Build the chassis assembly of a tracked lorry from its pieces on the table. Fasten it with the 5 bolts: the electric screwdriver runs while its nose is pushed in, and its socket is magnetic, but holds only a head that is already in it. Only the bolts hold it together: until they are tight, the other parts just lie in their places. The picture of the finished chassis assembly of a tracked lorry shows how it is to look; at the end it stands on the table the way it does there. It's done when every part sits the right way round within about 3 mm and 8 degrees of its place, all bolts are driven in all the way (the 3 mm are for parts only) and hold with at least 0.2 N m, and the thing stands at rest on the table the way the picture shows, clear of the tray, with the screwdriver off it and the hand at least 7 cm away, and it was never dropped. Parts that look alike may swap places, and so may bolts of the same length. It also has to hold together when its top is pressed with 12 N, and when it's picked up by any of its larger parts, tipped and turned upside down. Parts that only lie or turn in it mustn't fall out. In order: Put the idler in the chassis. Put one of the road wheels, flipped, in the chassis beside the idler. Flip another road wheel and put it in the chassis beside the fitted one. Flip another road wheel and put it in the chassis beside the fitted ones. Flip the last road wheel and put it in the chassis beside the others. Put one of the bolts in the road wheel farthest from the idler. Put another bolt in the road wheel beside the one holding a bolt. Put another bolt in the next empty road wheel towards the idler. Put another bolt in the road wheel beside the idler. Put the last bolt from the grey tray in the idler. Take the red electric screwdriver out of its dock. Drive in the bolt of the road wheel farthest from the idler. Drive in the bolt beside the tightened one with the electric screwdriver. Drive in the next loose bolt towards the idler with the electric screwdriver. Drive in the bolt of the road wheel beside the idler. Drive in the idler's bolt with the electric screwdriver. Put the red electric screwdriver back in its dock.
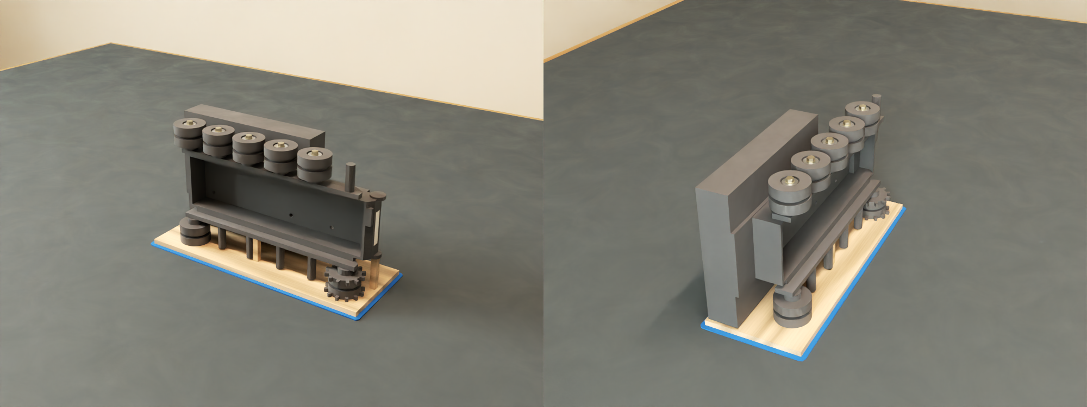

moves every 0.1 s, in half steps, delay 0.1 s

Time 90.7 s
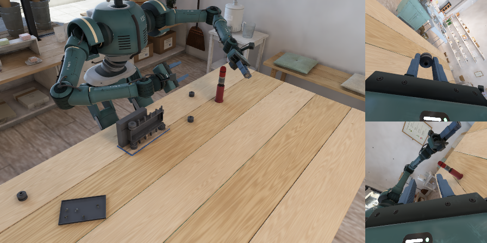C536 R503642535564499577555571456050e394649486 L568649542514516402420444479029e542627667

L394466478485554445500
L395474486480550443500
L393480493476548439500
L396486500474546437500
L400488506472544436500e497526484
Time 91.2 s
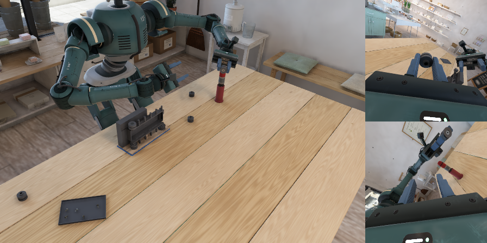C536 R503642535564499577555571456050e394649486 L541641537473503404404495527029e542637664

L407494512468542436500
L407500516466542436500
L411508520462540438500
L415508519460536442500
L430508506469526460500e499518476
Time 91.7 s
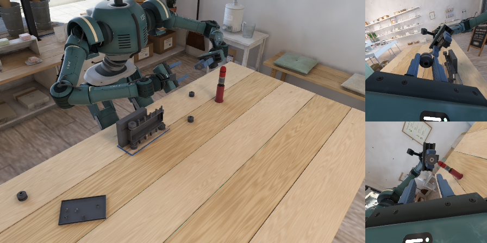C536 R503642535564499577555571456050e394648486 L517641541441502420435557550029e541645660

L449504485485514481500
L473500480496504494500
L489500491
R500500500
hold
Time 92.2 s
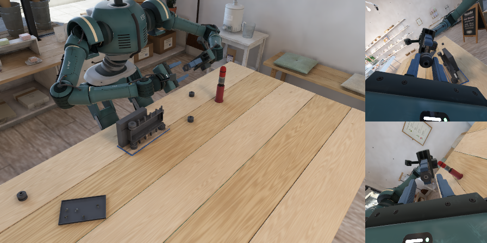C536 R503642535564499577555571456050e394648486 L507641539434502425448571548029e541646656

hold
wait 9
R505502510
R511502519
R513502523
R515500521500502500492
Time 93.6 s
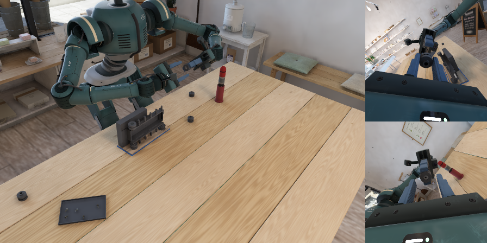C536 R505642538564499577555571456050e396649487 L507641539434502425448570548029e541646656

R513500519
R513498517500500500472
R509498509
hold
hold
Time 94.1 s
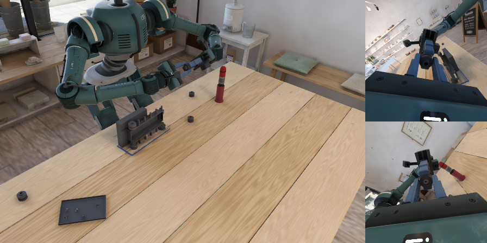C536 R508642541564499577555571455029e398649487 L507641539434502425448570548029e541646656

hold
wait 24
L500502498500500500517
hold
hold
hold
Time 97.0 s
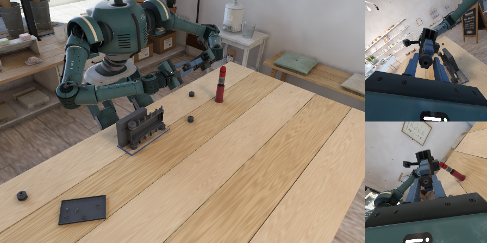C536 R508642541564499577555571455029e399649487 L507642539434502425448570548044e541646656

L500498502
R491502489 L511500513
R478504475496500500500 L522502527502500498500
R463512458482500505500 L532516534511500489500
R453520447464498508500 L534532532523502481512
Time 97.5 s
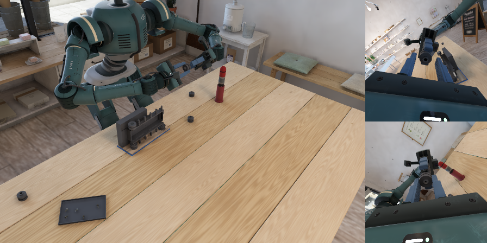C536 R505643538564501577554570454029e394647486 L510642542434504425449570549046e541644660

R447526445449496511500 L523552515534500472500
R447532449441492514500 L506564496542500465500
R447532451441490516500 L497568484546500461500
R447530449441488518500 L497570482546500459500e515430447
R447526449441486518500 L501570484546500459500
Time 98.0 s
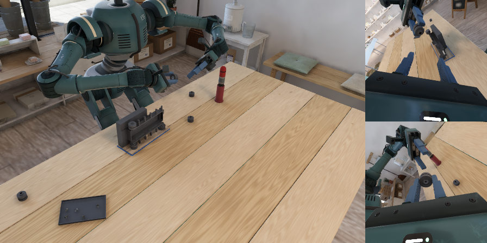C536 R491650524557543570551547428029e384631483 L514657543441547434468561572058e545629654

R447526449441482520500 L503570488546500459500
R447528447443480522500 L505568490548500459500
R447528445445478521500 L505562492546500459500
R446526443447476523500 L505560492546500459500e482444405
R444524441447474525500e508474500 L506562494546500459500
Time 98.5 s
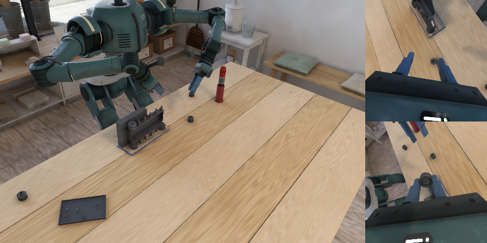C536 R477657509536582544559517421029e383623483 L515675540466586463487535593058e544614633

R442522441450474527500 L504564494546500459500
R442520443452472529500 L502566494544498461500
R447536447456472531500 L500578496536498468500
R455550455462476528500 L500586496527500476500
R470554472473484520500 L500576498515502487500
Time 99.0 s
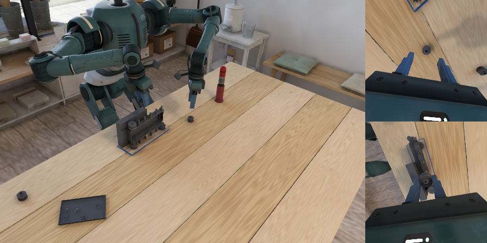C536 R462664494506599509575502434029e385619482 L515693539497600498492501600058e534612607

R485550487487492511500 L500550498
R496536496 L502524498
R500522498
R502510500
R502506500 L498500500
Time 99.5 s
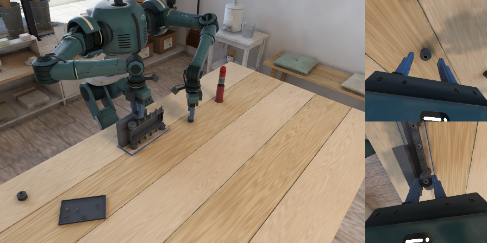C536 R460673491499600500579501438029e385622482 L516702539501600503493497600058e533616604

R500504500
R500504500
hold
hold
hold
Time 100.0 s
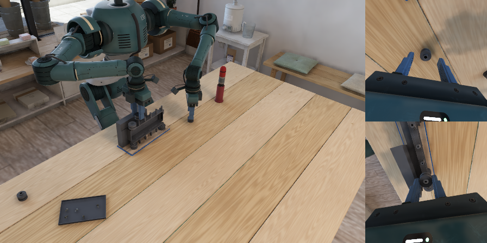C536 R460674491499600501578501438029e385622482 L516702539501600503493497600058e533616604

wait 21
R498500498
R498502498
R498506498
R498510500
R498510500
R498510500
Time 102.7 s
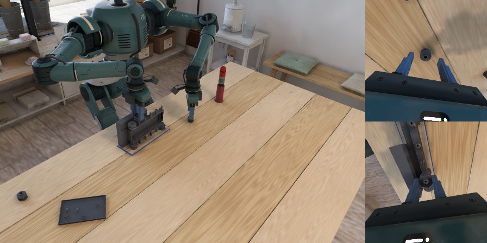C536 R459675491499600500578501438029e385623482 L516702539501600503493497600058e533616604

R498512500
R498512500
R498512500
R498512500
R498512500
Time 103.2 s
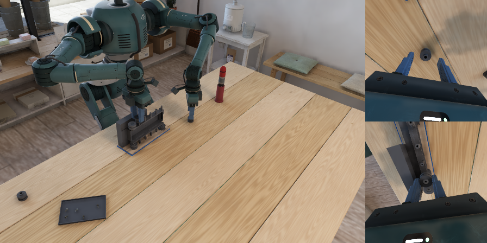C536 R460678491499600501578501438029e385624482 L516702539501600503493497600058e533616604

R498512500
R498514500
R496518502
R500502498500500500500
R498502500
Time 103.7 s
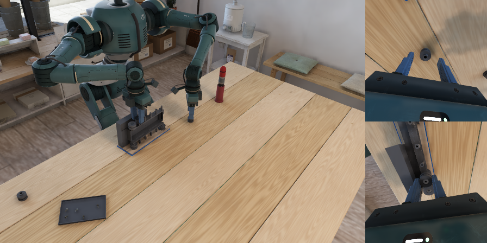C536 R460678491500600500578500438029e384624482 L516702539501600503493497600058e533616604

R498502500500500502500
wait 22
R498500500
hold
R500498500
R500500502
hold
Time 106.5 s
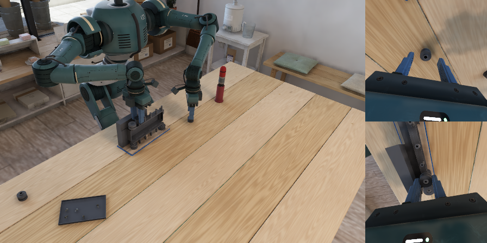C536 R460678491499600500578501438029e385624482 L516702539501600503493497600058e533616604

R500502500
hold
R502504502
R500504502
R498504502
R498504500
R498506500
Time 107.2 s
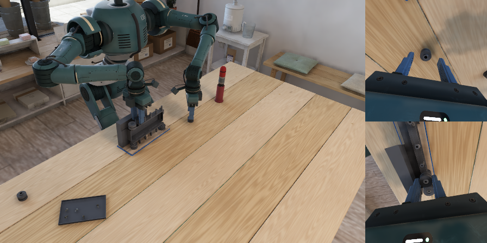C536 R460679491499600500578500438029e385624482 L516702539501600503493497600058e533616604

R498508500502498502500
R498510500
R498510500
R500510498
hold
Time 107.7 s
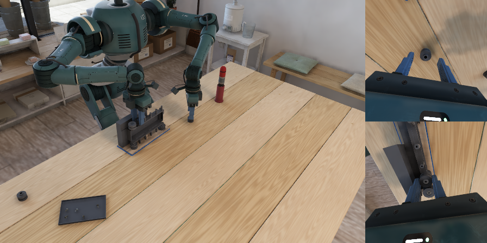C536 R460681491499600501579501439029e385625482 L516702539501600503493497600058e533615604

hold
hold
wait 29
R500506498500502500514
R500506498500502500507 L502508498
L504518498
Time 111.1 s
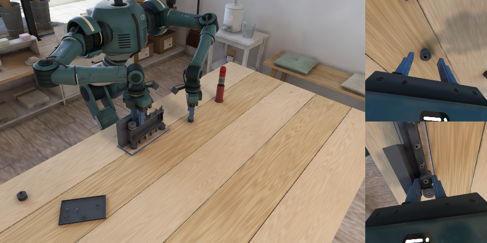C536 R459682491499600501579502438038e385625482 L516702539501600503493497600058e533616604

L504526500
L500528500500500500486
L500526500
L500522502500500500466
L500514502
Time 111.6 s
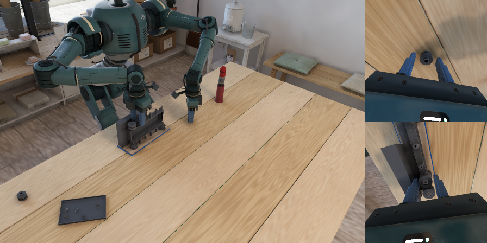C536 R460682490499600501578502438036e385625482 L516709538501600503493497600040e532620603

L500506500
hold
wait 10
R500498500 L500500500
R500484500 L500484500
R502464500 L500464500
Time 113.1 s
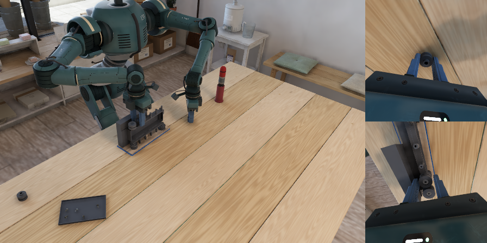C536 R460681491499600501578502438036e385625482 L516710539501600503493497600029e532620603

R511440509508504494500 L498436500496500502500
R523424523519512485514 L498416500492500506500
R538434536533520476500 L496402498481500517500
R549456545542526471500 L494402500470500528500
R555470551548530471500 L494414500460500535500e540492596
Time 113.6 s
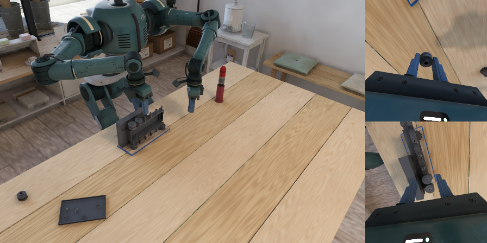C536 R465666496512598517572503431050e384623483 L515690538493599493493507599030e538611616

R553472555552528471500 L492430500456500539500
R553470553554526473500 L492438500454500541500
R553466551555526475500 L492440502455500543500
R553462551557524476500e494518502 L492438504454500541500
R551460551559522478500 L494434506454500541500
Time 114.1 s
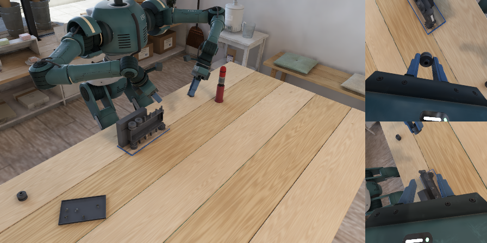C536 R479658510542574552556524421050e381628483 L513672539460580456484541590029e545619641

R549460549561518480500 L494432506452500541500
R549462547561516482500 L493432508452500541500
R547462545561514482500 L493430508454500541500
R547462543561510482500 L495428508454502541500
R549462545559506484500 L494432504454502541500
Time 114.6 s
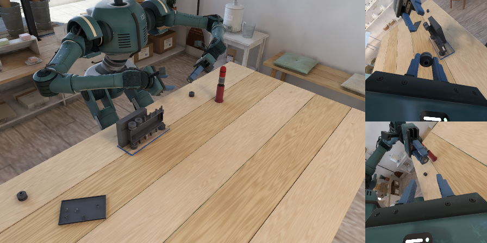C536 R491649522560535572551553433050e383636484 L512655541440542432466564569029e544633655

R551466547555504487500 L490438501456500539500
R543476541538502492500 L483456491470500526500e488546497
R530490532516502495500 L477478481487500513500
R517496517 L481494481496500504500
R506500508500500500500 L490500493
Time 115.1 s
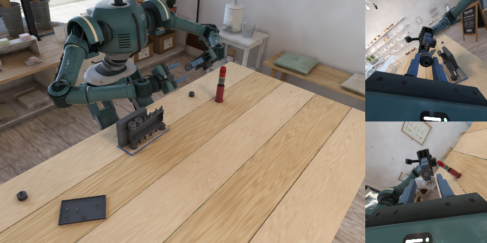C536 R503642534564499577555570455050e393648487 L508642539434503425448571548029e541646656

hold
hold
hold
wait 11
R502500506
R509502515
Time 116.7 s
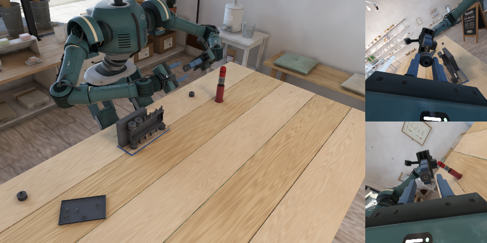C536 R503642534564499577555570455050e393648486 L507642538434503425448571548029e541647656

R515502523
R518500525
R515498521500500500492
R513500519
R511502513500500500473
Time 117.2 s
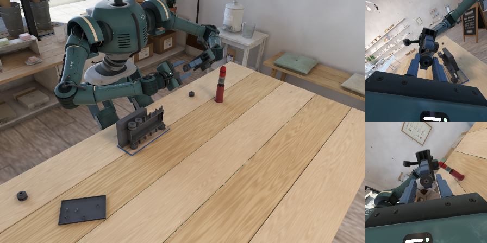C536 R507643540564499577555570455042e398649487 L507642538434503425448571548029e541647656

hold
hold
hold
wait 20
L500500500500500500517
hold
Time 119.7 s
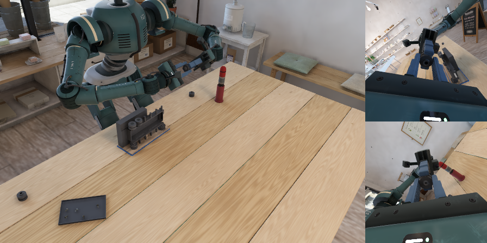C536 R508643541564499577555571455029e399649487 L507642538434503425448571548030e541647656

hold
hold
hold
R491500491e490492497 L508498507
R479500477498500500500 L519498521
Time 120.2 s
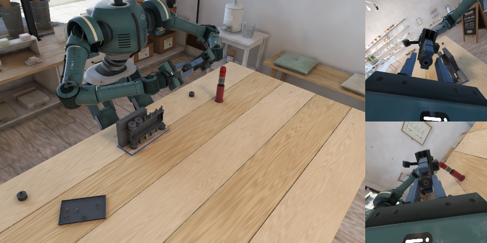C536 R507643540564499577555571455029e398648487 L508642539434502425448571548046e541646656

R464508464482500503500 L531508542506500494500
R451524455460498508500 L534524564515502485512
R447532453443494514500 L527542573529502476500
R449532451435492516500 L512560569540500467500
R451532453433488518500 L504568564546500461500
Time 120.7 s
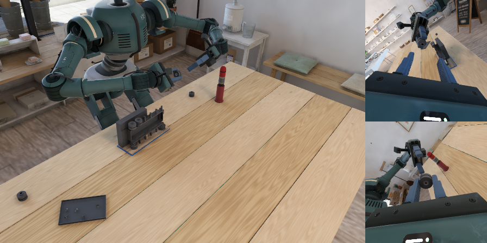C536 R496648529560532573552554434029e388635483 L514650554436527428459568561058e540637670

R449534453435486520500 L500570562548500459500
R449534451435482522500 L500570564548500459500
R449532449437480522500 L502568566546500459500
R449530447437476524500 L506570568548500459500
R447528445439474526500 L508570572548500459500e502472500
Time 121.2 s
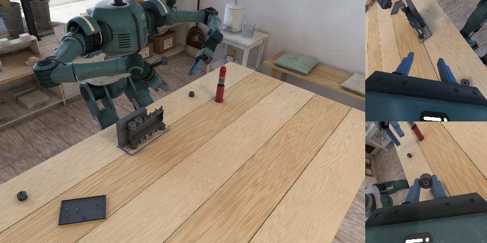C536 R483655516542574552556523421029e386625482 L515666570453570447479550584058e539628675

R447526445444470530500e518464499 L510568571548502459500
R447526447446470531500 L510566569548502459500e507486482
R449530451448468533500 L508564568548500459500
R449546453450468535500 L506568568548500461500
R462550464464476528500 L506570558540500465500
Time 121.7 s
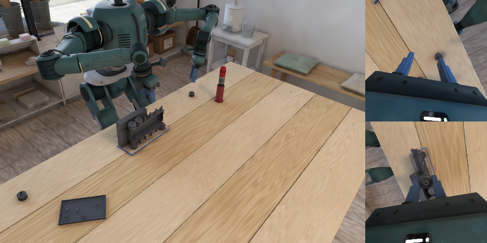C536 R470662502509599514573503432029e390617482 L517684588485597484491515599058e541624673

R479556483481486515500 L503582546528500474500
R490546499492494506500e504506500 L502578528517500485500
R494528502 L501560512508500494500
R498512502 L500534502
R498508500
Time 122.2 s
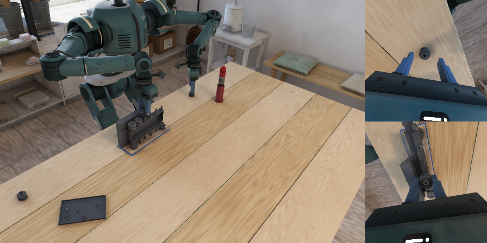C536 R465673498498600500579502438029e392618482 L518702597501600503492497600058e543629665

R500506500 L500502500
R500506500
hold
hold
hold
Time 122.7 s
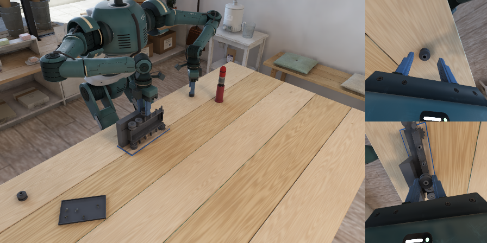C536 R465674498498600501579502438029e392618482 L518703597501600503492497600058e543629665

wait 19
R500502498
R500504496
R498506496
R498506496
R500508496
R502508498
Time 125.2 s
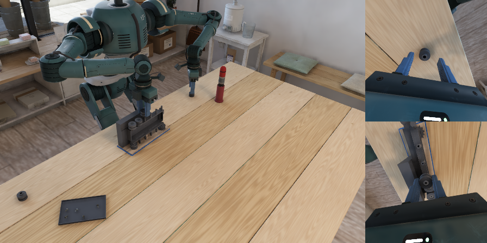C536 R465675498498600501579502438029e392619482 L518703597501600503492497600058e543629665

R500510500
R500512502
R500516502
R498520502
R498520498
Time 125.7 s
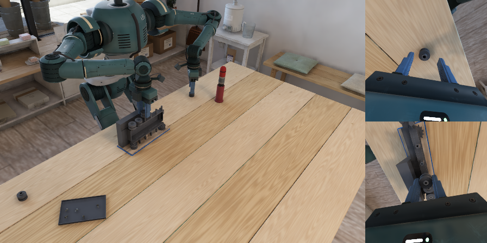C536 R465678498499600501579502438029e392620482 L518703597501600503492497600058e543629665

R498510500
R498510498
R498510498
R498510498
R498510498
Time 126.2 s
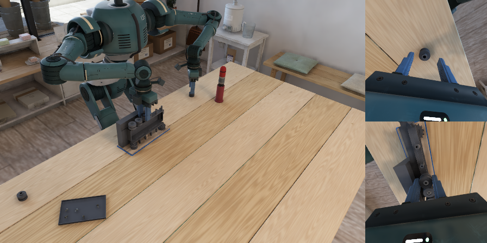C536 R465680498499600501579502438029e392621482 L518703597501600503492497600058e543629665

R498512498
R498510498
R498508498
hold
hold
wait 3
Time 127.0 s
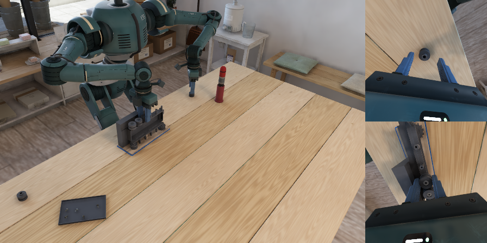C536 R465682498499600501579501438029e392622482 L518702597501600503492497600058e543629665

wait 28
R498508498500500502514 L502506496
R498508498500500502507 L502514492
L502522492
L502524496
L502524500500500500486
L502522500e502502492
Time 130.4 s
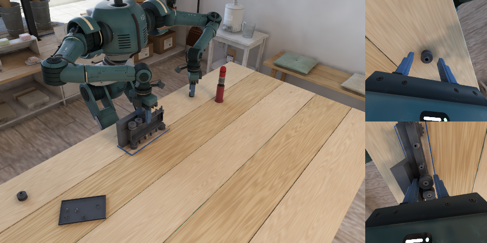C536 R465683497498600501579502438036e392622482 L518707596501600503492497600058e543632663

L502516498500500500465
L500508498
R500500500
hold
hold
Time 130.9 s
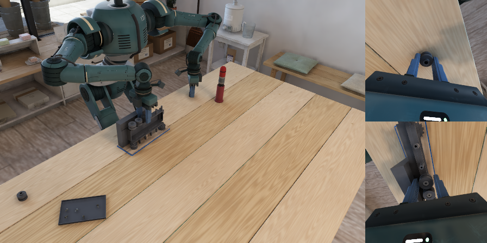C536 R465683498498600501579502438036e392622482 L518710595501600503492497600029e543632662

hold
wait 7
R500488500 L500488500
R502472500 L500470500
R508448504506504494500 L502442494498500502500
R517430513515510487514 L499418490494500504500
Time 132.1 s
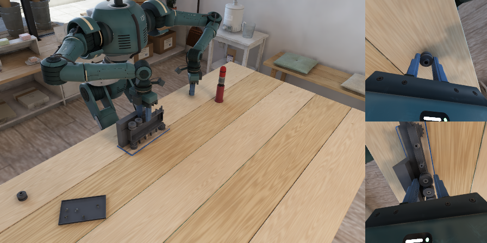C536 R466677498500600502578502438036e392621482 L518703595500600502492498600029e543629664

R528430524527518478500e482484501 L497406476485500513500
R540448538538524474500 L493406458473500524500
R547462545548528469500 L492414438464500532500
R547468545552530471500 L489426427458500537500
R547466543552528473500 L489430423454500539500
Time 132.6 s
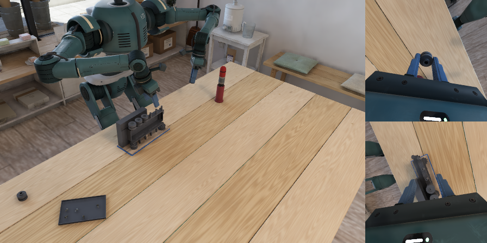C536 R475664507526591534564510424050e386621482 L517680583479595477490521597029e541623671

R547464545555526475500 L491432422452500541500
R545462545557524476500 L489432423451500543500
R543462541559522476500 L487432425450500541500
R542464537559520478500 L487430425452500541500
R542464537561518480500e498532502 L489430425452500541500
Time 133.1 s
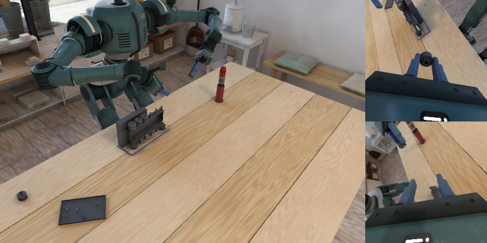C536 R487655519552557564552538424050e383629483 L514662563448563442476554581029e541629671

R540462538561514482500 L490430429452500541500e502546474
R540458538561510484500 L490428434452500541500
R543456539561508484500 L490430434454500541500
R546462539557506486500 L488440433456500539500
R544470537543502489500 L484456439468500528500
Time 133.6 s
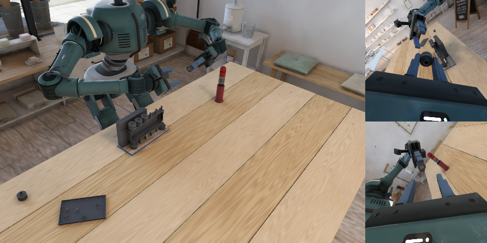C536 R498645530564509577553567448050e388641484 L511644544434513426453570554029e541643661

R536482534522500493500 L477476453483498515500
R522492525508500498500 L480490471
L487498489
R500500504
hold
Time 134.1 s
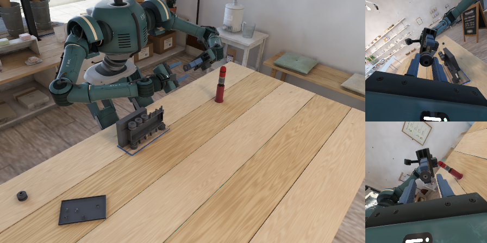C536 R503642535564499577555571456050e393645486 L508641537434503425448571548029e540648654

L500500500
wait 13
R506498504
R513496509
R515498513
R515500515500500500492
